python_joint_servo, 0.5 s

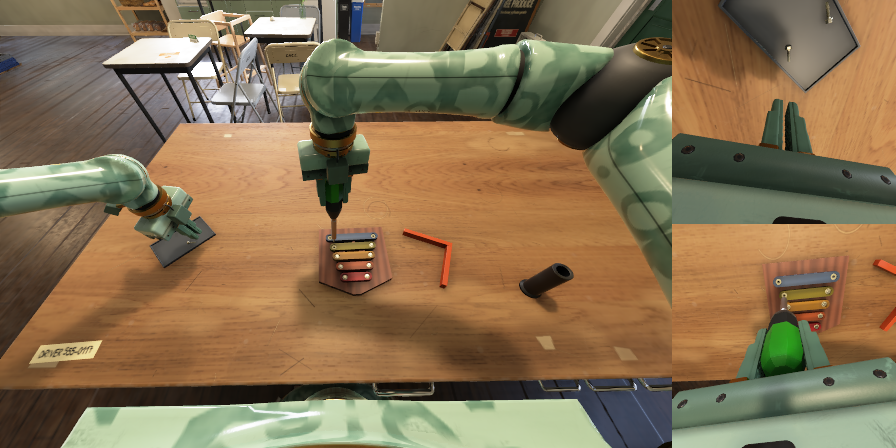R joints 109 12 -96 91 130 -103 101, 480 0 214, 1 0 -100, 18 -98 0, 34. L joints 109 64 -123 102 105 -65 -46, 496 356 73, 13 -9 -99, 97 -19 15, 5. Torso joints 276. Base. Camera 166 -1 542, 60 -1 -80, -1 -100 0
right.servo_j([1.901, 0.207, -1.673, 1.587, 2.273, -1.805, 1.756])
right.gripper.move(0.034)
left.servo_j([1.896, 1.111, -2.139, 1.781, 1.839, -1.142, -0.797])
left.gripper.move(0.005)
torso.move(0.276)
base.move(0.000, 0.000, 0.000)

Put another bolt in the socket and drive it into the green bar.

right.servo_j([1.907, 0.208, -1.671, 1.590, 2.279, -1.807, 1.760])
right.gripper.move(0.000)
left.servo_j([1.863, 1.019, -2.136, 1.552, 2.012, -1.301, -0.603])
left.gripper.move(0.008)
torso.move(0.274)
